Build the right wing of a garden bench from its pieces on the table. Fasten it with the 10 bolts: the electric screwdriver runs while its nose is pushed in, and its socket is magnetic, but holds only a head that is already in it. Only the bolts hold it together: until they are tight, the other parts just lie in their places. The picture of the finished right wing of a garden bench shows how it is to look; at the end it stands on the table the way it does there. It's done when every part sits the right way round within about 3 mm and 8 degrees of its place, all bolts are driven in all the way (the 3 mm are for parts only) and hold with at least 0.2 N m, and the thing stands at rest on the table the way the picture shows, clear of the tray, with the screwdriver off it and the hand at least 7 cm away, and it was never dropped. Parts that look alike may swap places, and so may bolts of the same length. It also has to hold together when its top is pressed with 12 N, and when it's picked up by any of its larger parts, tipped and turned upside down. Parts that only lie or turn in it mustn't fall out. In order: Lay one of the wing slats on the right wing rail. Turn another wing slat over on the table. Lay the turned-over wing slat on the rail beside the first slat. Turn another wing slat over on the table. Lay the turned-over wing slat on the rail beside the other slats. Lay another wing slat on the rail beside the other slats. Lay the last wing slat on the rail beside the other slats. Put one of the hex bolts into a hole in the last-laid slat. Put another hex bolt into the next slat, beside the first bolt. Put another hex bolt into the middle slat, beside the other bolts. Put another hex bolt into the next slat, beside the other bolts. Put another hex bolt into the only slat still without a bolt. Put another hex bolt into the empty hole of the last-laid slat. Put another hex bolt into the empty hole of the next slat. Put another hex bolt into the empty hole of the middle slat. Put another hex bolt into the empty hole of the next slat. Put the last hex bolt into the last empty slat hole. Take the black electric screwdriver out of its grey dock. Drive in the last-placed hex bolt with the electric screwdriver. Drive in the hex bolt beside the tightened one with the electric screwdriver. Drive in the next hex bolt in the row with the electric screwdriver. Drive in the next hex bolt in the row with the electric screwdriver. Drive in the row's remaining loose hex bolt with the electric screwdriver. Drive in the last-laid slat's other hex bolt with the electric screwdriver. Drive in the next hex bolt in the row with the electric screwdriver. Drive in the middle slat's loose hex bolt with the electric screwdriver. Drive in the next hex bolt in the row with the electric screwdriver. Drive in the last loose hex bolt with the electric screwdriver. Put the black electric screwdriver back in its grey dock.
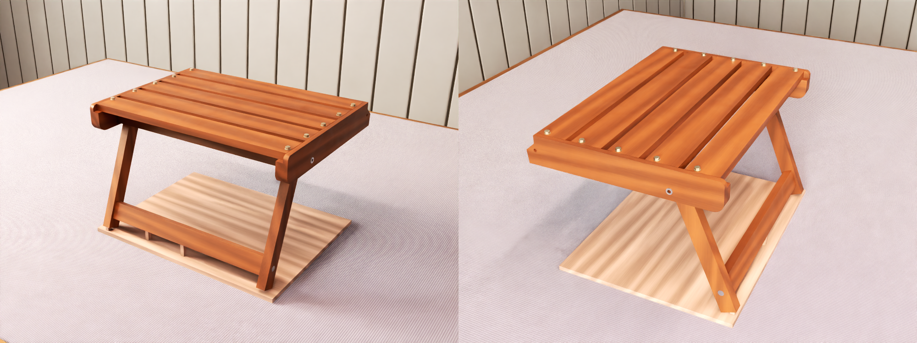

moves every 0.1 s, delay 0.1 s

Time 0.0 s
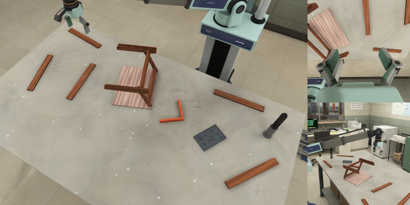C557 R405699484500600498412501548096e428650493

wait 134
R499502503500499500460
R497507509500496500460
R493515519500491500460
R489525530500486500474
R486532539500482500500
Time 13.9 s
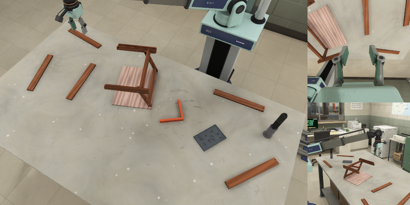C557 R404703488501600498409501542056e427652495

R485536545500480500500
R484538548500479500500
R484538549500478500500
R484540549500478500500
R485540549500478501500
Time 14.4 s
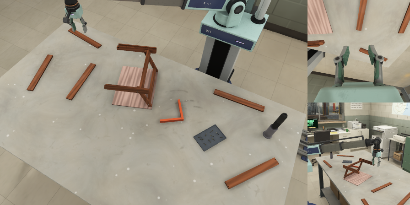C557 R397719509501600498401501511050e421666513

R486541549501478501500
R486540550501478501500
R486540550501478500500
R485540550500479500500
R485541550500479500500
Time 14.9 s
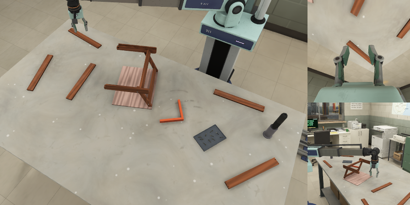C557 R390738531500600498403500477050e416683533

R485540549500478500500
R486539549500478500500
R485538548501478500500
R486539549501478500500
R486542547500478501500
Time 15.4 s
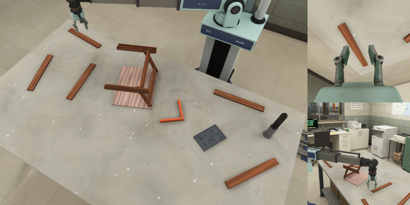C557 R383756553500600498416499446050e409699553

R487544546500479501500
R487546543500481500500
R488545538501483500500
R491543529501487500500
R494536519500491501500
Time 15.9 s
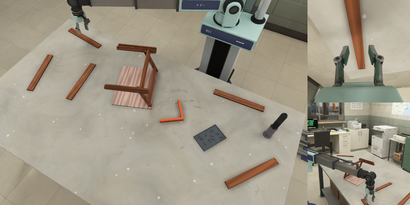C557 R377776573500600499436499423050e403716570

R497527509
R499517504
hold
hold
hold
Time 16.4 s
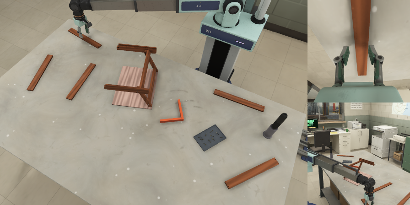C557 R376785576499600498440498420050e402727575

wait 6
R498501499501500499500
R497503498
R497504497501499499500
R498505498
R498506499
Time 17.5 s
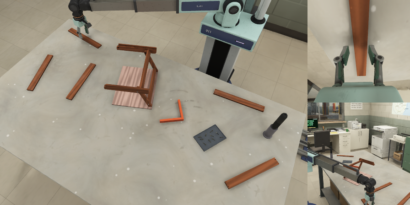C557 R376786576500600499440499420050e401727574

R498507499
R499506499
R500505499
R500504500
R500503500
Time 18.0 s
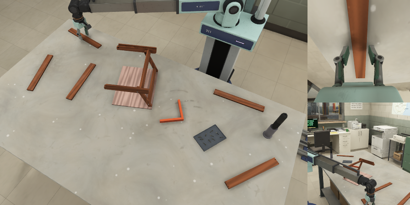C557 R375789575500600500441500419050e400730573

R500503500
R500503500
R500503500
R500503500
R500504501
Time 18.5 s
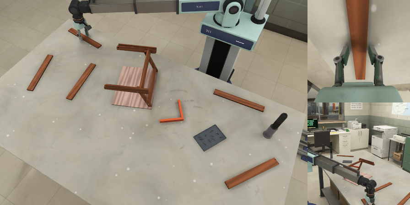C557 R375790575500600500441500419050e400731573

R500504501
R500504500
R500503500
R500504500
R500500500
hold
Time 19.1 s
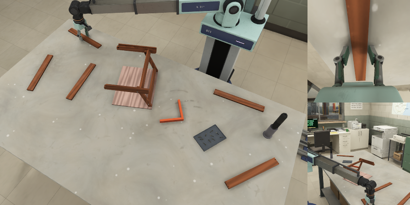C557 R375791575500600500441500419050e400732573

hold
hold
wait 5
R500498500
R501496500
hold
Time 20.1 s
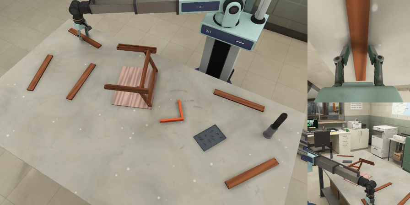C557 R375791575500600500441500419050e400732573

hold
R500500500501500500475
hold
hold
R500501500500500500500
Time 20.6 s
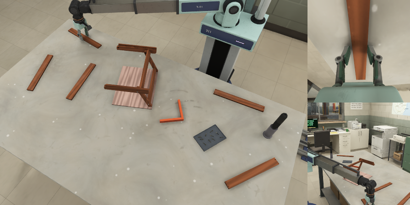C557 R375790575500600500441500419036e400731573

hold
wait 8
R500498500
R500492500
R500483500
R500474500
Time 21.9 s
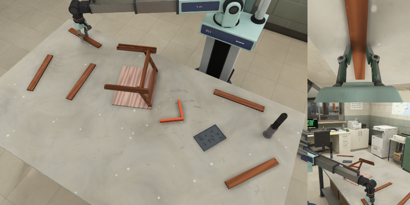C557 R375790575500600500441500419036e400730573

R500468500e500467500
R500463500e500462500
R500462500e500459500
R500465500e500461500
R500468500e500464500
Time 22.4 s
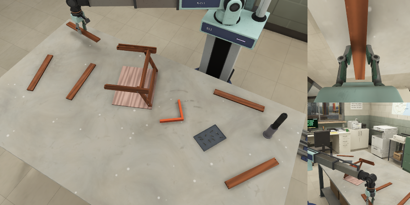C557 R375775575500600500441500419036e400717573

R500473500e500469500
R500481500e500476500
R500490500
hold
hold
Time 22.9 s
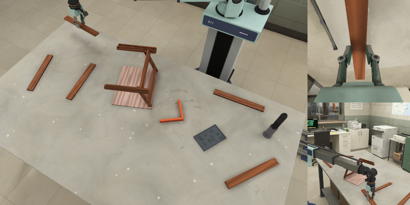C557 R375764575500600500441500419036e400706573

hold
hold
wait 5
R501497499
R504490496500501500500
R511482490499503500500
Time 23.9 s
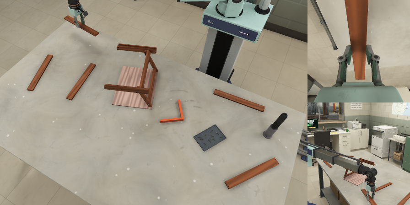C557 R375763575500600500441500419036e401705573

R520474479498507499500
R529471469498510499500
R537473462498512499500
R542476459498513498500
R544478458497514498500
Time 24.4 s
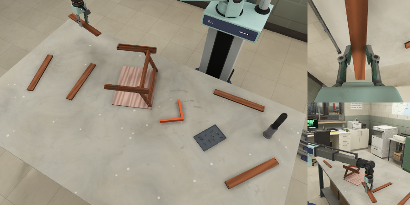C557 R387752563501600498431499428036e410696565

R544479456497513498500
R545480455498513498500
R546481454498513498500
R547483454499513498500
R548485454499513499500
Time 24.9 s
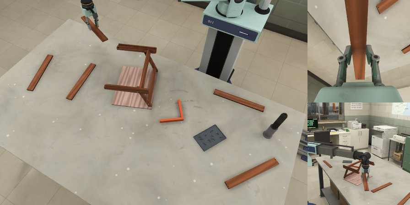C557 R407743543503600494417499444036e429688549

R547485455499512499500
R546486456499512499500
R546489456500512499500
R548492455500512499500
R549493455500512499500
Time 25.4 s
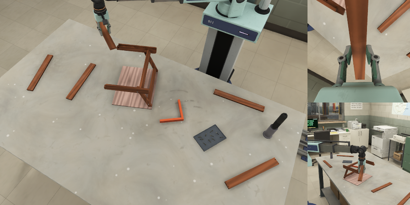C557 R426737525504600493409500459036e449683533

R550492455500511500500
R549492455501511500500
R549493455501511500500
R547494456501512500500
R546496456501512501500
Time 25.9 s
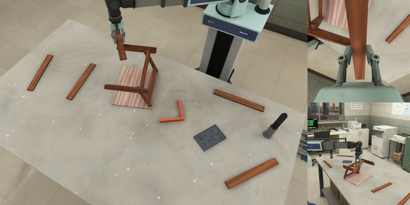C557 R451734502503600494402501478036e471680515

R547498456501512501500
R548499455501512501500
R548499455501512500500
R547500454501512500500
R546502455501512500500
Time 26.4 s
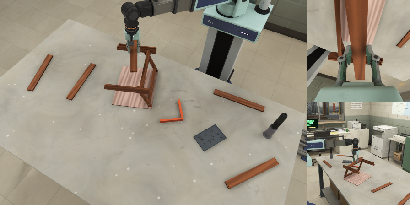C557 R470733484501600496400500495036e492679498

R543506459500511500500
R537511467500509500500
R527514476500507500500
R516515487
R507513494
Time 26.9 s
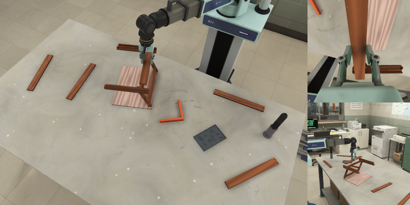C557 R489737466500600498401500512036e509682483

R501508499499501500500
hold
hold
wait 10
R500502500
R500506500
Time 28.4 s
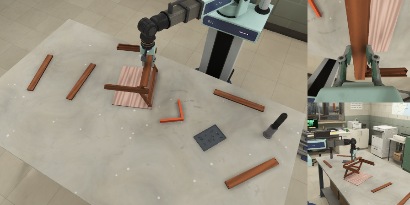C557 R490740466500600497401500513036e510685483

R500507501
R500505502
R500502503
R500500503
R500500502501499500500
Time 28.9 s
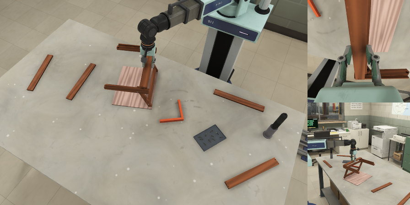C557 R490742466500600497401500514036e510687483

R500501501502500500500
R499503501503500500500
R499504501503500500500
R500504500
R500504500
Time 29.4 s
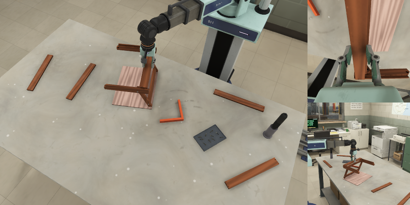C557 R490743466500600499401500514036e510687482

R500503500
hold
hold
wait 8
R501501500
hold
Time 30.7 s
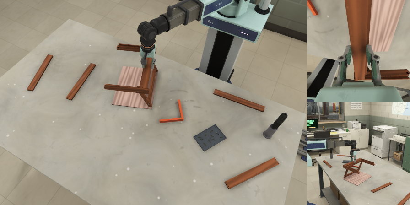C557 R490744466500600500401500513036e510688482

hold
R500501500
hold
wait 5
R500501500501500500514
hold
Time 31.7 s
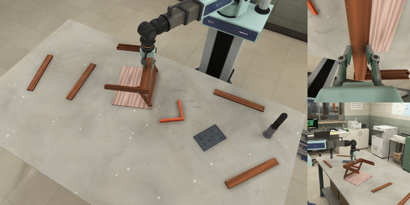C557 R490744466500600500401500513036e510689482

hold
hold
hold
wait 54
R500498500
R501491500
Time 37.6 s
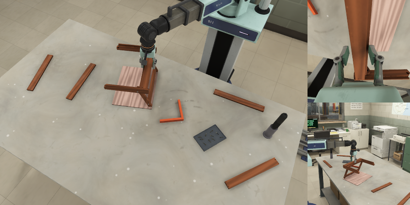C557 R490745466500600501401500513050e510689481

R502483498
R508480489500502500500
R516481478500505500500
R527488464500508500500
R535494455500509501500
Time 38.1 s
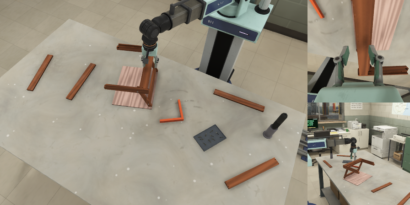C557 R494738462500600501401500517050e512683478

R539501448499510501500
R539506445499511501500
R537508445499511500500
R536510446499511500500
R537512446499510500500
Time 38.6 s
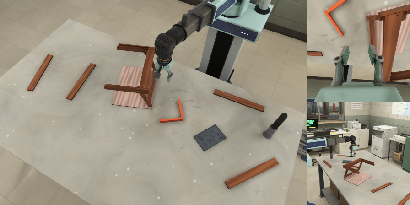C557 R511739438499600501405499533050e526684459

R538514446499510500500
R537515446499510500500
R535515447499511500500
R534517448499511500500
R535520449499511499500
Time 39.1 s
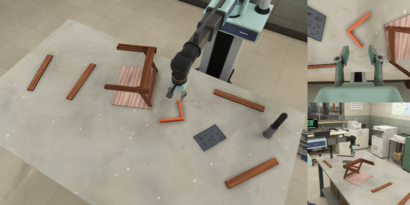C557 R527745414499600501412499548050e539689437

R536521450500510499500
R536519450500510500500
R536519449499510500500
R536519449499510500500
R537520449499510499500
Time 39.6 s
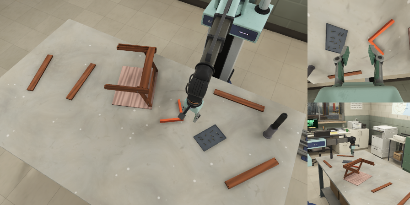C557 R543754391499600501421499562050e552696415

R537521449499510500500
R537522448499511500500
R536521447499511500500
R536521447499511499500
R535521447499510499500
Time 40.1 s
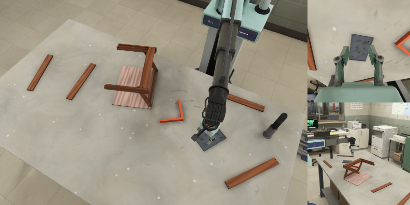C557 R560764368500600501433499574050e566704393

R535520447499510500500
R535518447500510500500
R536519447500510500500
R536521448499510500500
R536523450499510500500
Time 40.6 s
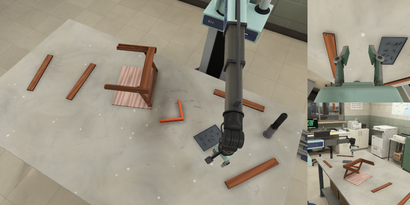C557 R576773344500600501445499584050e579712370

R533522454499510500500
R528522460499508500500
R521521469499506500500
R513519482
R506516492500502500500
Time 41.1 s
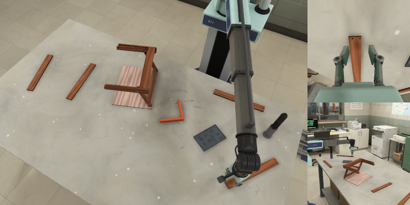C557 R589783326500600500457500590050e591722350

R502509498
hold
hold
hold
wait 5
R500504500
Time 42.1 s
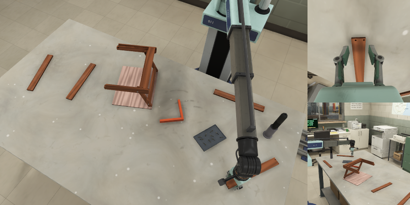C557 R590786325500600501458499591050e593725348

R499509500500501500500
R499512500
R499511500
R500508500
hold
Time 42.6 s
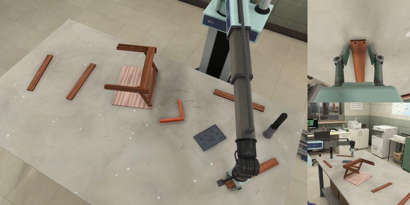C557 R590789325500600501458499591050e592728348

hold
R500500500500500500486
hold
hold
hold
hold
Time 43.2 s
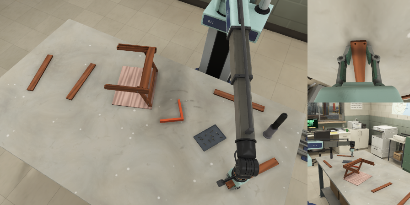C557 R590790325500600501459499591037e592729348

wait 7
R500495500
R500487500
R499474499
R497461499
R495451499
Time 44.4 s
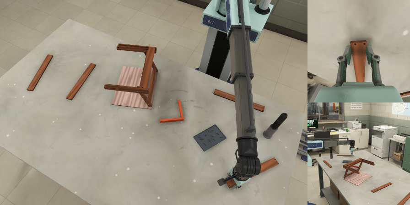C557 R590785324500600500458499591037e592726348

R493444498
R491442497
R490441496
R487441494
R484441492
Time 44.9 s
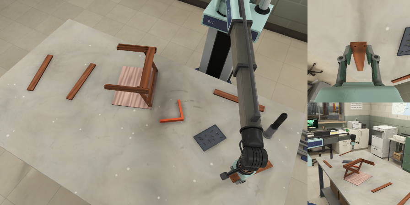C557 R586759323500600500458500591037e590704347

R480443489
R477444487
R474448487
R470452487
R470459488
